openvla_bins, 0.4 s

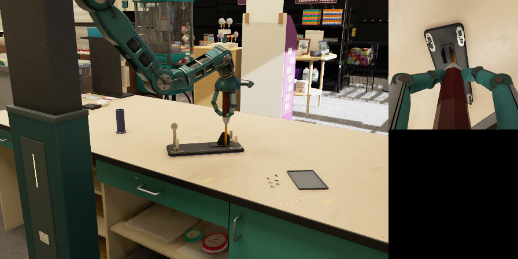R 126 -66 1565, -4 95 29, -52 23 -82, 24, tips 0 -21 151, 18 11 151, -16 9 151. Base. Camera 543, -1 -96 -28

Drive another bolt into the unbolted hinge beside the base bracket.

126 125 91 138 101 106 15 128 128 128 128 128 128 128 128 128 128 128 128
